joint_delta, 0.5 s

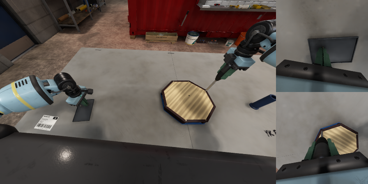R joints 116 50 -84 69 -93 94 -71, 598 -421 192, 0 -1 -100, -100 0 0, 36. L joints 79 66 -70 108 -109 81 -56, 443 367 15, -1 0 -100, -99 12 1, 2. Torso joints 407. Base. Head 5 54. Camera 186 6 542, 58 5 -81, 9 -100 0

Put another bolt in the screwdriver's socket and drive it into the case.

R495500499502498495501464 L500500500500500500500498 B500500500
